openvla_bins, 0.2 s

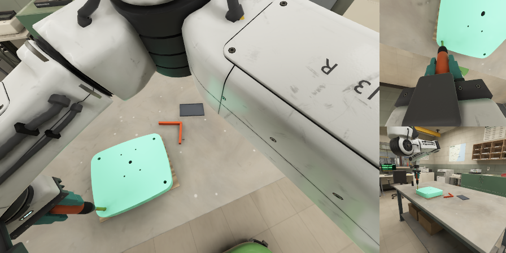R -301 201 321, 1 56 83, 63 -64 43, 30. Base. Head -20 56. Camera 1366, 0 -56 -83

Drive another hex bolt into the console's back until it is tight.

128 128 129 128 128 128 3 128 128 128 128 128
